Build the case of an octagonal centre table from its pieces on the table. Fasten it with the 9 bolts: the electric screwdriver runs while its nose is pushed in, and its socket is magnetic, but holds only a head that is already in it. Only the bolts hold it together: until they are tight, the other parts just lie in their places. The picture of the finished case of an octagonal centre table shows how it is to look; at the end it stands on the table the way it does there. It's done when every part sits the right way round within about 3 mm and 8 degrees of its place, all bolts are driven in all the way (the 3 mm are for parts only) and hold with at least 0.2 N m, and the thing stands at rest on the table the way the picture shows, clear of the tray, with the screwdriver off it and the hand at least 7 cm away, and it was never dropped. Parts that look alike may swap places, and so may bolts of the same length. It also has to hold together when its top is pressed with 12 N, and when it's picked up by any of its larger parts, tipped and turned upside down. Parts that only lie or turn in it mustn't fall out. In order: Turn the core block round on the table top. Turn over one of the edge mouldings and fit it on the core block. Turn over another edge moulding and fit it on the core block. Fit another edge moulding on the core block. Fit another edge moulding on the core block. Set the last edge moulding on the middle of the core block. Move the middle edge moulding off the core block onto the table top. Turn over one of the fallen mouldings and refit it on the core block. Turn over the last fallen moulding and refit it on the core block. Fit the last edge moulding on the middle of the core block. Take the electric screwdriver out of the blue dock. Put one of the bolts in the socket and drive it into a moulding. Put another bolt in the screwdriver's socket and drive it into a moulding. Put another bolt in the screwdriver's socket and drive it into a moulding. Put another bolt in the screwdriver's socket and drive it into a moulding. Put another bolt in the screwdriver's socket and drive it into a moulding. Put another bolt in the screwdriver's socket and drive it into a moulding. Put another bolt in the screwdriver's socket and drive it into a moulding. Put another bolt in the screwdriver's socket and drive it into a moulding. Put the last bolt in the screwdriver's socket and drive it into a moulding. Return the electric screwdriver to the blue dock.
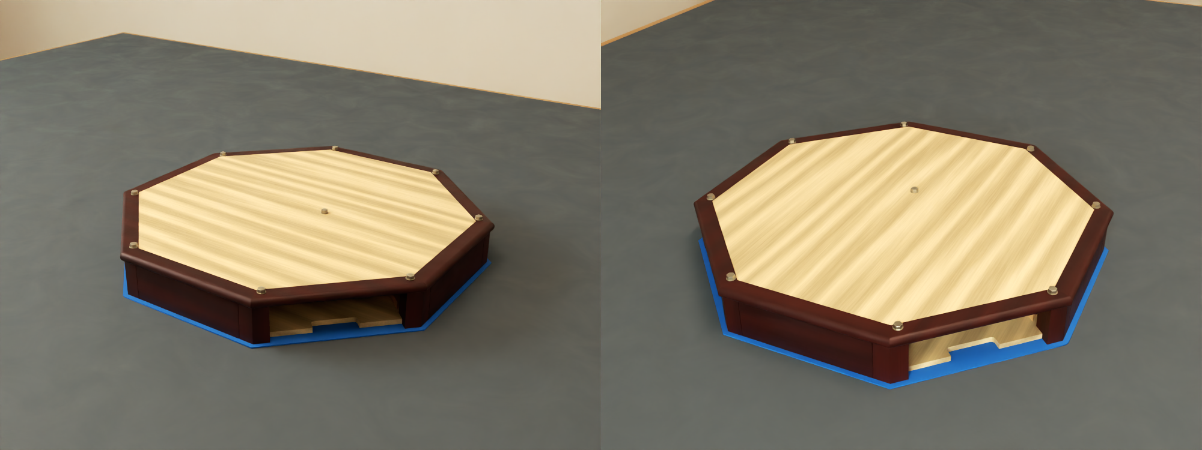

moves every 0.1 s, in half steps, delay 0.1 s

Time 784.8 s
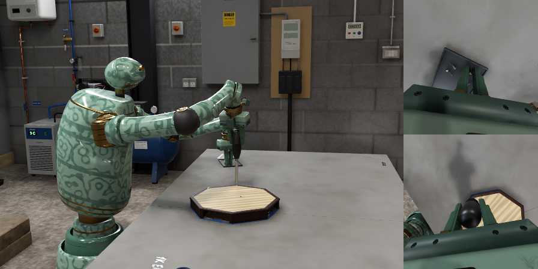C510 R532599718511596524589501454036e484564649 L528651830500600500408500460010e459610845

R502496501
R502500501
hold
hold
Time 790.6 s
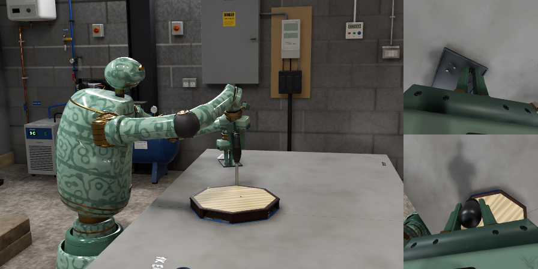C510 R532603718512596524589501454036e484567648 L528651830500600500408500460010e459610845

hold
R500508500
hold
hold
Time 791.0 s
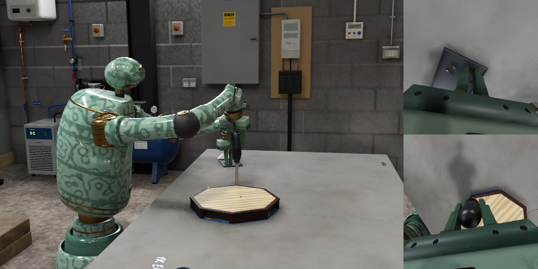C510 R532603718512596524589501454036e484567648 L528651830500600500408500460010e459610845

hold
R500508500
hold
hold
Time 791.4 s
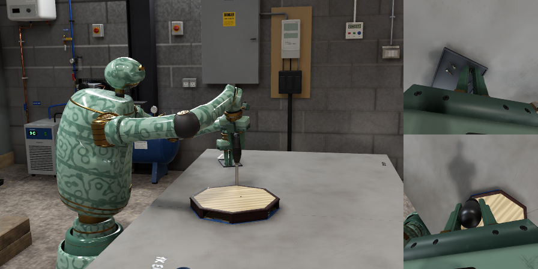C510 R532603718512596524589501454036e484567648 L528651830500600500408500460010e459610845

R498510499
hold
hold
R500508500
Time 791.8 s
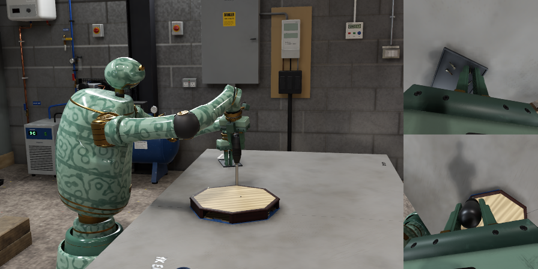C510 R532603718512596524589500454036e484567648 L528651830500600500408500460010e459610845

hold
R500510500
hold
hold
